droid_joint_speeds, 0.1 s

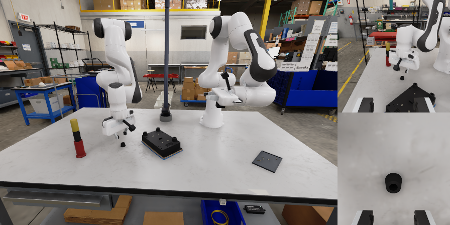R joints 42 8 -17 159 11 13 -45, 409 -218 72, 0 0 -100, 87 -50 0, 44. L joints -5 -2 -7 146 80 97 35, 469 229 320, 0 -100 0, -100 0 0, 43. Camera 1169 94 487, -94 -6 -34, -6 100 1

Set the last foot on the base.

[-0.06, 0.11, 0.10, -0.03, 0.13, -0.07, -0.09, 0.45, 0.00, 0.00, 0.00, 0.00, 0.00, 0.00, 0.00, 0.46]
